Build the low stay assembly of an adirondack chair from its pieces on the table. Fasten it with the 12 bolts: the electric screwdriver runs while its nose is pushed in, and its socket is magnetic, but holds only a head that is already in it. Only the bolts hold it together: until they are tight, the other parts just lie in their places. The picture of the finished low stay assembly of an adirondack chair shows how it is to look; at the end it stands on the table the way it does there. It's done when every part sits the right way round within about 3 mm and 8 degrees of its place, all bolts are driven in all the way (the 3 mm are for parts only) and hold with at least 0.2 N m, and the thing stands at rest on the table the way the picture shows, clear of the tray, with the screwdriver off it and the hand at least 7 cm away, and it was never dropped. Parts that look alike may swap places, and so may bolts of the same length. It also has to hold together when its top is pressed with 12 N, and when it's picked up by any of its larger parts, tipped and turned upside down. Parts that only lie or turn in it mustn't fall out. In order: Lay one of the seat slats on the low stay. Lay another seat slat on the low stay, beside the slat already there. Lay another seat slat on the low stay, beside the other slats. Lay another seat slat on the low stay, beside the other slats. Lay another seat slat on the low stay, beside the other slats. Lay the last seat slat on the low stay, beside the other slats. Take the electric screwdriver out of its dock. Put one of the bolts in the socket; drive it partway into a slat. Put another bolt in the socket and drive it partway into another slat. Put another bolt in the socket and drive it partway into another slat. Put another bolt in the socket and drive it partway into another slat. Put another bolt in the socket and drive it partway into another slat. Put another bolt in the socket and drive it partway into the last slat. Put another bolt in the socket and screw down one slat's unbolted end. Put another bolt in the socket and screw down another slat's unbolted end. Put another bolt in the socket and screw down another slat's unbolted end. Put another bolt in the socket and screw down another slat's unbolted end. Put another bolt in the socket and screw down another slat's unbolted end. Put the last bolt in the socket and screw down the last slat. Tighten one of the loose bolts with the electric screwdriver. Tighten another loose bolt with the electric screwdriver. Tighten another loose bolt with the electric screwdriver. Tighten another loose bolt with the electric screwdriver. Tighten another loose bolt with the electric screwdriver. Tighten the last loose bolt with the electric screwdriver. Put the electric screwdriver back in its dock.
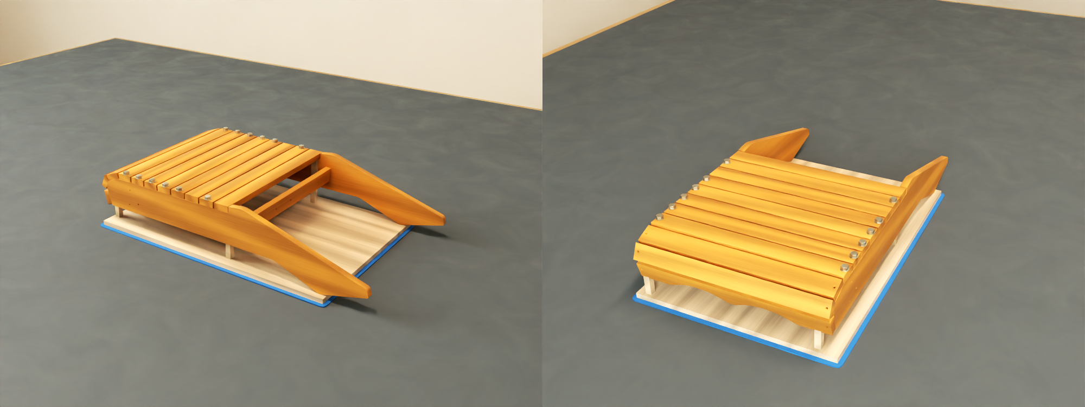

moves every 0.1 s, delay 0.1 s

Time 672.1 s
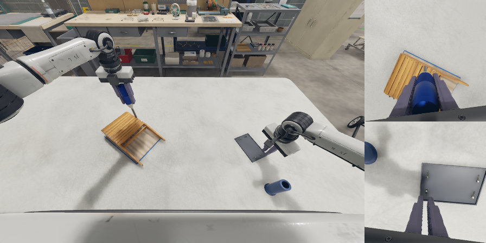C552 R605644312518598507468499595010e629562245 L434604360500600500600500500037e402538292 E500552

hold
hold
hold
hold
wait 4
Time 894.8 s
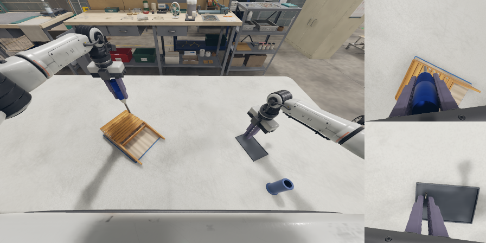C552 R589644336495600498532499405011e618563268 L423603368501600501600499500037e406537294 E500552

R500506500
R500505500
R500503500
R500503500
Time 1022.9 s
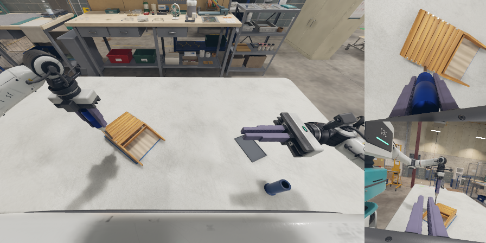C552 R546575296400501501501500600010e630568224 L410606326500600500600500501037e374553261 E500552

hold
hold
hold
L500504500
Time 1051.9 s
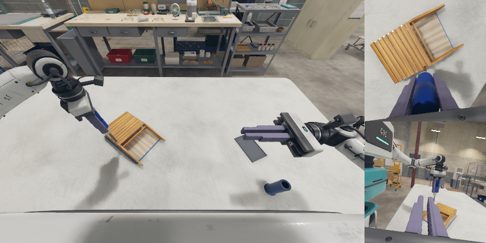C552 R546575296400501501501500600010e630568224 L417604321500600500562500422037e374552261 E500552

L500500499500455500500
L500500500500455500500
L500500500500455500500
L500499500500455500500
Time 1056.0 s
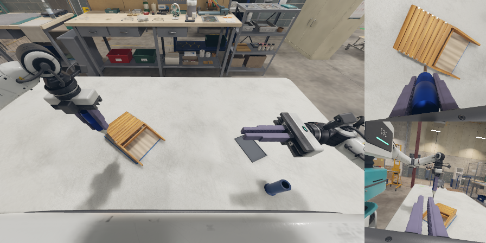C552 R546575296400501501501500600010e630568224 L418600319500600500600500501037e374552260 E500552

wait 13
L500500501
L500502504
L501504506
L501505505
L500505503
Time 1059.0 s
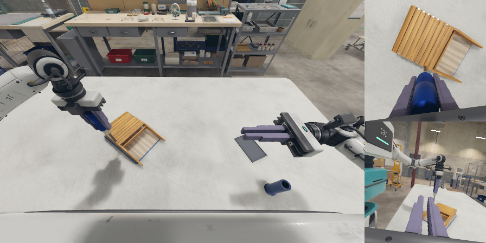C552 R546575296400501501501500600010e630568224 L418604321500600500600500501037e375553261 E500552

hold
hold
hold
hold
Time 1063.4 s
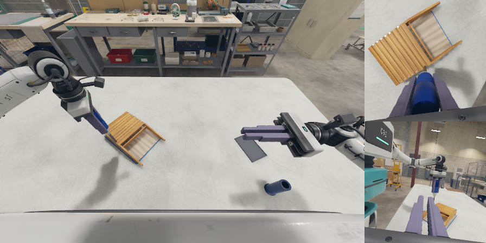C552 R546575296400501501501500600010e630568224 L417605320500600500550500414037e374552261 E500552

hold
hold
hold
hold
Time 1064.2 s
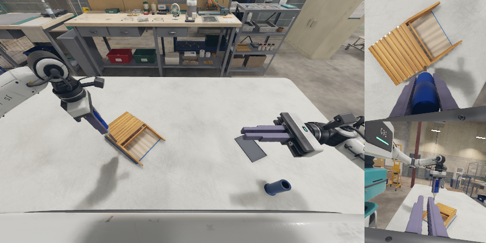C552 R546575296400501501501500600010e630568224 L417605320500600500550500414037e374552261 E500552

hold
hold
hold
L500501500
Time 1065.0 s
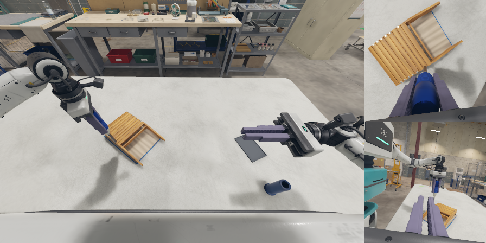C552 R546575296400501501501500600010e630568224 L417605320500600500550500414037e374552261 E500552

hold
hold
hold
L500504500
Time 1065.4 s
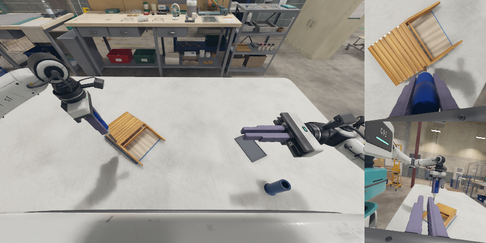C552 R546575296400501501501500600010e630568224 L417605320500600500550500414037e374552261 E500552

hold
hold
hold
hold
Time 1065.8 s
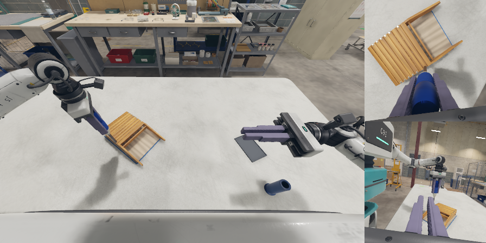C552 R546575296400501501501500600010e630568224 L417606320500600500550500414037e374552261 E500552

L500504500
hold
hold
hold
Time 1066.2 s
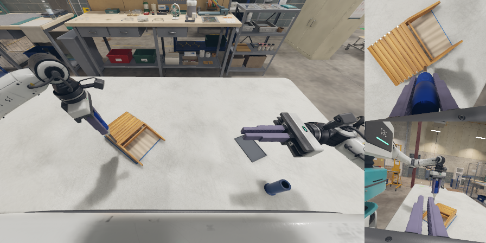C552 R546575296400501501501500600010e630568224 L417606320500600500550500414037e374552261 E500552

hold
hold
L500504500
hold
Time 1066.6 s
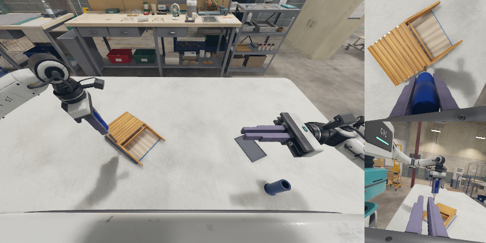C552 R546575296400501501501500600010e630568224 L417606320500600500550500414037e374552261 E500552

hold
hold
L500504500
hold
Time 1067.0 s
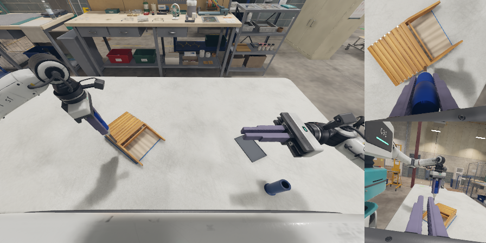C552 R546575296400501501501500600010e630568224 L417606320500600500550500414037e374552261 E500552

hold
hold
hold
L500504500
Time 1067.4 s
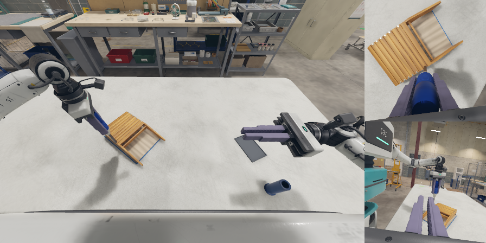C552 R546575296400501501501500600010e630568224 L417606320500600500551500414037e374552261 E500552

hold
hold
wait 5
Le502509498
hold
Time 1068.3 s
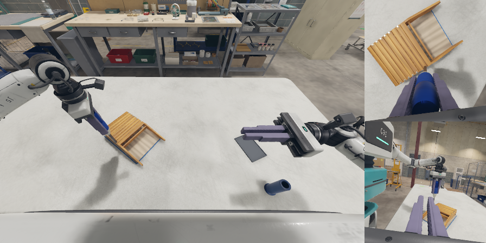C552 R546575296400501501501500600010e630568224 L417606321500600500550500414037e374552261 E500552

hold
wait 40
L500502500
L500499500
L502487498
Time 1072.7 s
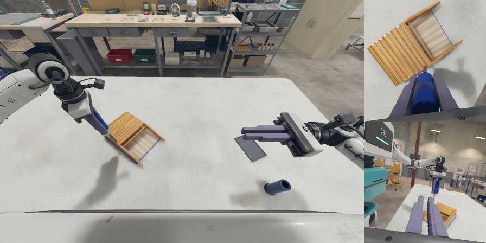C552 R546575296400501501501500600010e630568224 L417606320500600500550500414037e374554261 E500552

L504471496e499489504
L508459493e498478507
L512457492e498471509
L512462492e499472507
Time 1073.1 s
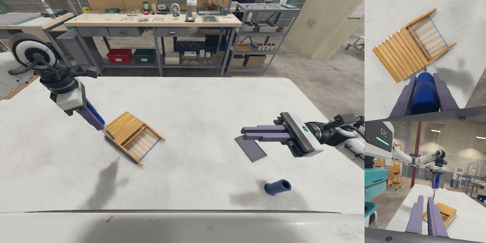C552 R546574296400501501501500600010e630568224 L420593318501600500550500414037e374549262 E500552

L510469493e500476505
L507477495e500481504
Re499501501 L505484496
L503489498
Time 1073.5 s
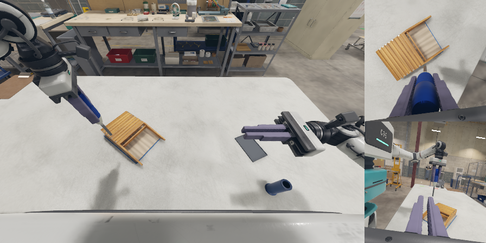C552 R546573296400501501501500600010e630567224 L424579315500600500550500414037e373536264 E500552

L502493499
hold
hold
hold
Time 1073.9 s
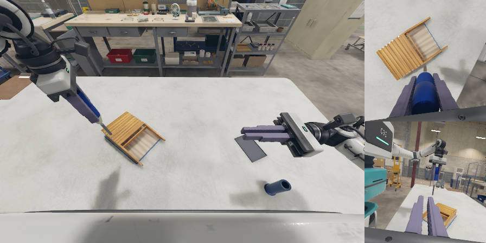C552 R546575296400501501501500600010e630568224 L424579315501600500550500414037e374536265 E500552

hold
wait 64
B498500500
B491500500
B480500500
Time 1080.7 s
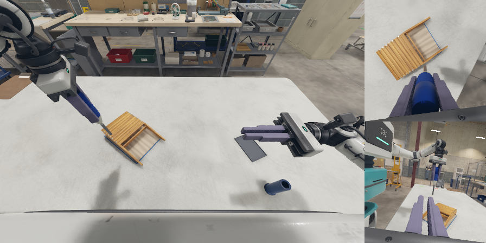C552 R546575296400501501501500600010e630568224 L424579315501600500550500414037e374536265 E500552

B468500500
B458500500
B450500500
B444500500
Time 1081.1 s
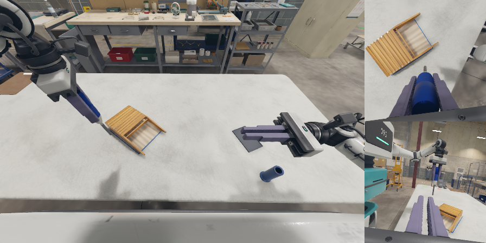C552 R546575296400501500500500600010e630568227 L424579315501600500550500414037e374536267 E500552

B440500501
B437500501
B436500500
B436500500
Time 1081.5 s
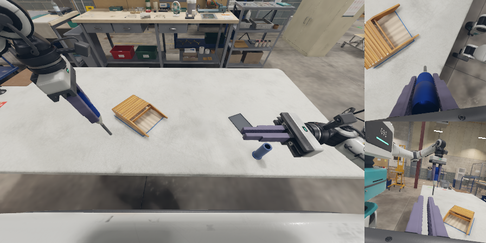C552 R546575296400501501501500600010e630568228 L424579315501600500550500414037e374536268 E500552

B440500500
B445500500
B452500500
B460500500
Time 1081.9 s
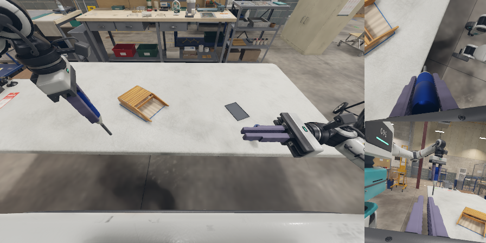C552 R546575296400501501501500600010e630568224 L424579315501600500550500414037e374536265 E500552

B470500500
B480500500
B491500500
R501498501 L501497501 B499500497
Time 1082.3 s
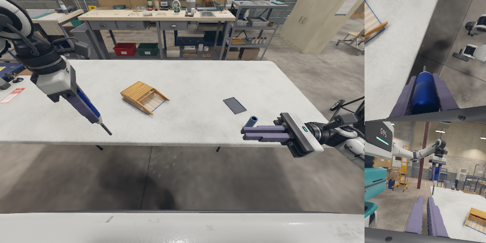C552 R546575296400501501501500600010e630568224 L424579315501600500550500414037e374536265 E500552

R503498500500501500500 L504497504500501500500 B501500489
R507500497500502500500 L509498507500502500500 B501500478
R511500493500503500500 L514498508500504501500 B500500468
R513500492500504501500 L516498510500504501500 B499500459
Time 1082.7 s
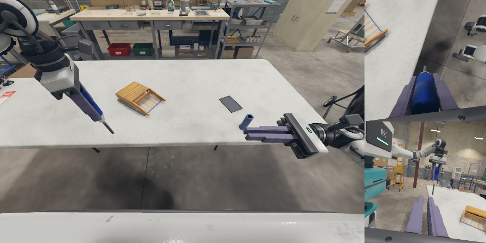C552 R548574295400501503503500600010e630567224 L427578317501600500548500412037e374536265 E500552

R512500493500504501500 L516498510500504500500 B499500451
R511499493500504500500e496503482 L515498509501504500500 B500500444
R510499493500503500500 L513499508501503500500 B500500437
R508500493500502500500e494508486 L512499507500503500500 B500500432
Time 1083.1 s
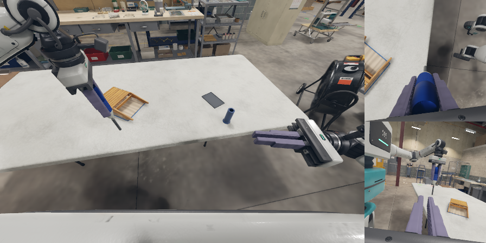C552 R553574292400501510510500600010e630565217 L434578321500600500543500410037e378536271 E500552

R507500494500502500500 L511498506500503500500 B500500428
R506500496500502501500e494507489 L509498505 B500500424
R505500496500502501500 L508499503501502500500 B500500422
R504500497500501500500e495505494 L506499502 B500500422
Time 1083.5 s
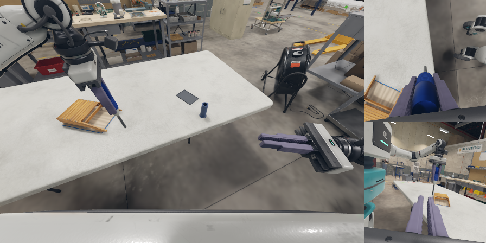C552 R556574290401501513513500599010e628568212 L438578324500600500540500408037e382536274 E500552

R502500498 L503499501500501500500 B500500422
R500500500 B500500424
R499500501 L498498499 B500500427
R497500501500499500500 L495498497501499500500 B500500432
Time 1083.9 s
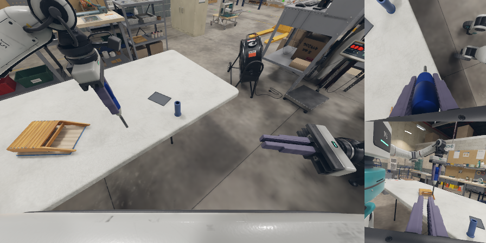C552 R557574289401501514514500599010e626570210 L439578324500600500538500408037e383536276 E500552

R495500502500498500500 L493498496501498500500 B500500437
R494499504500498500500 L492499495500498500500 B500500444
R493500505500497500500 L490499494500497500500 B500500451
R492500505500497500500 L488499493500497499500 B500500459
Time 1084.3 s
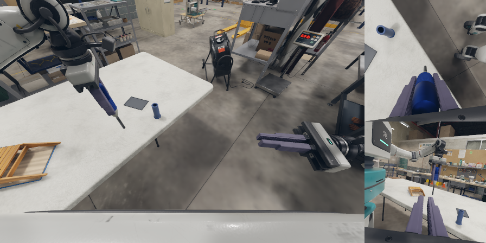C552 R554574291401501510510500599010e627569210 L435578322500600500541500409037e382536276 E500552

R491500506500497500500 L487499492500497499500 B500500468
R489500506500496500500e504497518 L486499491500496500500 B500500478
R488500507500496500500 L485498490500496500500 B500500487
R488500507500496500500e503498519 L485498490499496500500 B502500496
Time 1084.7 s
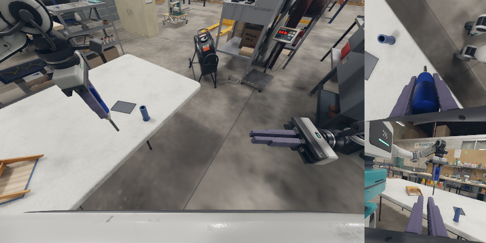C552 R550574294400501505505500600010e628569216 L430578319500600501546500411037e378536271 E500552

R489500506500496500500 L486499490499496500500 B509500500
R492500505 L490500493500497500500 B520500500
R496501504500499500500e501498506 L495500498 B532500500
R499501503 B543500500
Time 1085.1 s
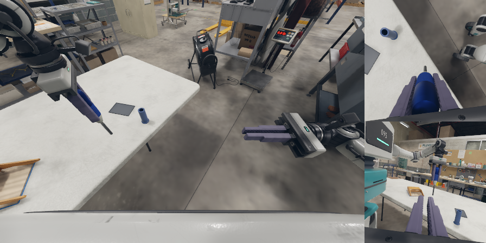C551 R546574296400501501501499600010e629570222 L425578315501600501550500414037e374536264 E500552

R500503503 L499502501 B551500500
R500500501 L500499501 B557500499
B562500499
B564500499
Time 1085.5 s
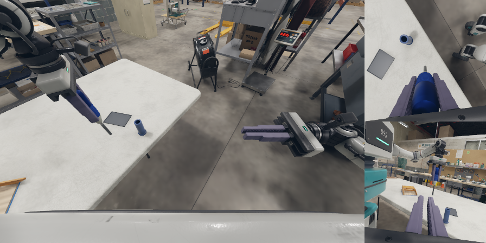C552 R546574296400501500500499600010e629569221 L424578315501600500550500413037e374536262 E500552

R500503501e501498501 L499502500 B563500500
B560500500
B555500500
B548500500
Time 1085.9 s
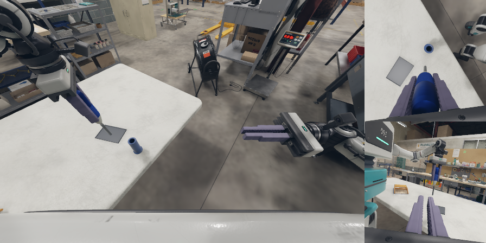C552 R546575296400501500500500600010e630568221 L424579315501600500550500414037e374536261 E500552

B539499500
B528499499
B517500499
B507501501
